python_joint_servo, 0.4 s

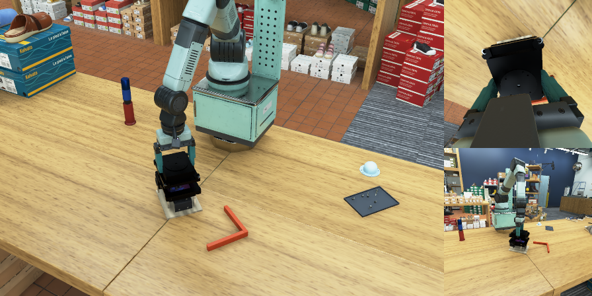R joints -21 38 -19 118 26 27 113, 417 11 151, 0 0 -100, -76 65 0, 90. Camera 1320 670 973, -72 -40 -57, -48 88 0
arm.servo_j([-0.365, 0.663, -0.331, 2.068, 0.448, 0.478, 1.973])
arm.gripper.move(0.090)

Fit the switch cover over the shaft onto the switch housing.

arm.servo_j([-0.353, 0.683, -0.315, 2.070, 0.461, 0.454, 1.961])
arm.gripper.move(0.080)
